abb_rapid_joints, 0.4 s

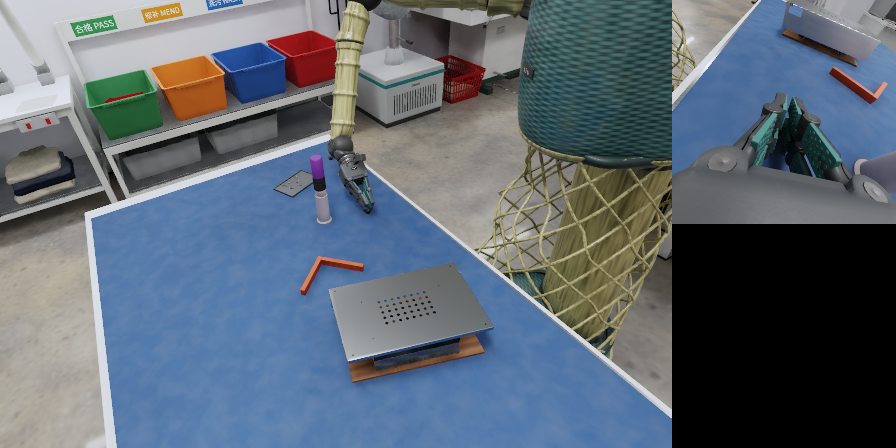R joints 97 28 25 96 34 -46 26, 611 -60 39, -26 87 -43, 96 28 0, 6. Torso joints 753. Base. Camera 724 1043 831, -1 -79 -61, -99 8 -9
MoveAbsJ [96.8,27.6,25.1,96.3,33.8,-45.7,25.8], vmax, fine, tool0;
g_MoveTo 6.0;
Set_torso [752.8];
Set_base [0.0,0.0,0.0];

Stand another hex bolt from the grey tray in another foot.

MoveAbsJ [95.0,28.3,26.6,95.2,31.9,-45.1,26.8], vmax, fine, tool0;
g_MoveTo 0.0;
Set_torso [764.6];
